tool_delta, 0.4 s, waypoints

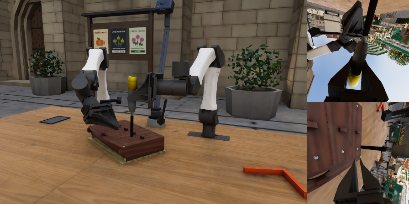R -138 253 808, 60 62 -51, 52 -78 -34, 12. L -80 138 785, -100 -3 0, 0 -3 -100, 29. Camera 368, 0 19 98, 100 -1 0

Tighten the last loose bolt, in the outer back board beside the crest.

R500500500500500500500 L510506507500501499495
